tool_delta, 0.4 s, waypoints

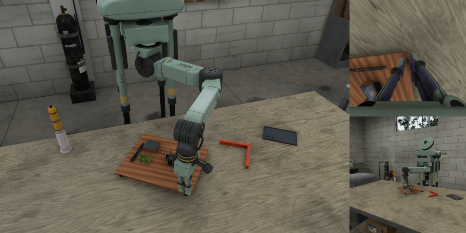R 31 724 591, 0 100 0, -47 0 -89, 14. Base. Camera 779, -1 58 81, 100 1 0

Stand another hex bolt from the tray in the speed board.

R499499502500507485500
